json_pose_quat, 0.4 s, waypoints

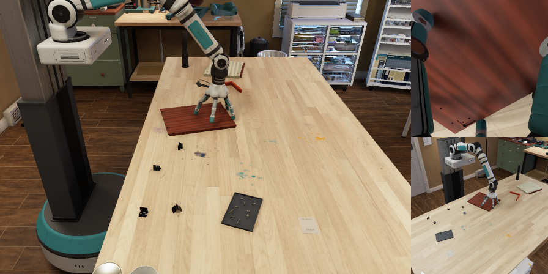R 657 41 785, -9 -2 -100, 98 17 -9, 158, tips 0 -90 147, 111 -36 131, 53 73 147, -52 77 145, -111 -36 131. Base. Camera 637 -1382 1505, -2 86 -52, 100 2 0
{"arm": {"position": [0.657, 0.041, 0.785], "rotation": [0.027, -0.642, -0.765, 0.035], "gripper": 0.158, "thumb": [0.000, -0.090, 0.147], "index": [0.111, -0.036, 0.131], "middle": [0.053, 0.073, 0.147], "ring": [-0.052, 0.077, 0.145], "little": [-0.111, -0.036, 0.131]}, "base": [0.000, 0.000, 0.000]}

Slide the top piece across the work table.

{"arm": {"position": [0.612, 0.010, 0.783], "rotation": [0.039, -0.711, -0.701, 0.040], "gripper": 0.151, "index": [0.113, -0.037, 0.129], "ring": [-0.052, 0.058, 0.150], "little": [-0.113, -0.037, 0.129]}, "base": [0.000, 0.001, 0.000]}
